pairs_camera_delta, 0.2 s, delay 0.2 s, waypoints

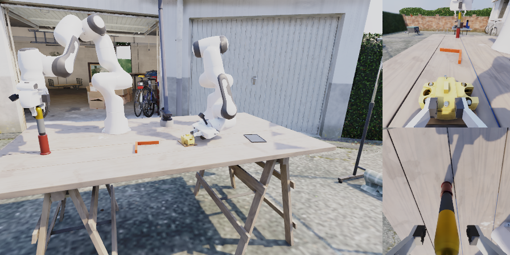R -729 -77 1053, -2 96 27, -18 -27 95, 60. L 14 34 1297, -89 28 -35, -43 -27 86, 24. Camera 448, 2 -96 -28

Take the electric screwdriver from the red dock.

R: position x=+0 y=+8 z=+2 rotation rx=-0.1 ry=+0.0 rz=+0.0 | L: position x=-4 y=+2 z=-1 rotation rx=-1.3 ry=-0.3 rz=+0.8
